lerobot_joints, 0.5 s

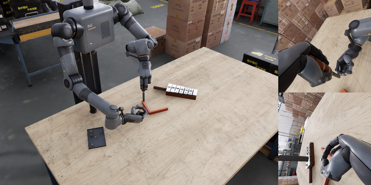R joints 15 12 -1 72 91 -74 26, 546 -76 90, -31 95 8, 82 31 -47, 0, tips 18 40 107, 24 53 108, 6 44 66, -13 42 59. L joints 45 23 -47 108 35 -81 28, 545 -68 245, -2 2 -100, -75 66 2, 21, tips 16 -27 123, 25 -63 125, 6 -65 124, -14 -43 56. Torso joints 703. Base. Camera 1245 -891 991, -53 60 -59, 75 66 -1
{"right_j1.pos": 15.0, "right_j2.pos": 12.3, "right_j3.pos": -0.5, "right_j4.pos": 71.7, "right_j5.pos": 90.6, "right_j6.pos": -74.0, "right_j7.pos": 25.6, "right_grip.pos": 0, "right_thumb_x.pos": 17.8, "right_thumb_y.pos": 40.0, "right_thumb_z.pos": 106.7, "right_index_x.pos": 24.5, "right_index_y.pos": 53.0, "right_index_z.pos": 108.2, "right_middle_x.pos": 5.6, "right_middle_y.pos": 44.0, "right_middle_z.pos": 65.7, "right_ring_x.pos": -13.4, "right_ring_y.pos": 42.2, "right_ring_z.pos": 59.0, "left_j1.pos": 44.8, "left_j2.pos": 22.7, "left_j3.pos": -47.4, "left_j4.pos": 107.9, "left_j5.pos": 35.4, "left_j6.pos": -81.3, "left_j7.pos": 28.4, "left_grip.pos": 22, "left_thumb_x.pos": 16.5, "left_thumb_y.pos": -27.1, "left_thumb_z.pos": 123.2, "left_index_x.pos": 25.0, "left_index_y.pos": -63.3, "left_index_z.pos": 124.5, "left_middle_x.pos": 5.6, "left_middle_y.pos": -65.4, "left_middle_z.pos": 124.4, "left_ring_x.pos": -13.6, "left_ring_y.pos": -42.7, "left_ring_z.pos": 56.2, "t1.pos": 703.2, "forward.pos": 0.0, "left.pos": 0.0, "turn_left.pos": 0.0}

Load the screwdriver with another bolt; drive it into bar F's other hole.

{"right_j1.pos": 14.9, "right_j2.pos": 12.3, "right_j3.pos": -0.6, "right_j4.pos": 71.9, "right_j5.pos": 90.6, "right_j6.pos": -74.0, "right_j7.pos": 25.6, "right_grip.pos": 0, "right_thumb_x.pos": 18.5, "right_thumb_y.pos": 41.9, "right_thumb_z.pos": 106.1, "right_index_x.pos": 24.5, "right_index_y.pos": 50.3, "right_index_z.pos": 106.4, "right_middle_x.pos": 5.6, "right_middle_y.pos": 44.0, "right_middle_z.pos": 65.3, "right_ring_x.pos": -13.2, "right_ring_y.pos": 41.4, "right_ring_z.pos": 59.1, "left_j1.pos": 45.1, "left_j2.pos": 20.6, "left_j3.pos": -49.2, "left_j4.pos": 104.2, "left_j5.pos": 34.0, "left_j6.pos": -79.3, "left_j7.pos": 29.1, "left_grip.pos": 6, "left_thumb_x.pos": 20.0, "left_thumb_y.pos": -59.1, "left_thumb_z.pos": 110.2, "left_index_x.pos": 25.0, "left_index_y.pos": -48.4, "left_index_z.pos": 119.5, "left_middle_x.pos": 4.6, "left_middle_y.pos": -50.3, "left_middle_z.pos": 118.2, "left_ring_x.pos": -13.4, "left_ring_y.pos": -42.3, "left_ring_z.pos": 56.3, "t1.pos": 703.3, "forward.pos": 0.0, "left.pos": 0.0, "turn_left.pos": 0.0}
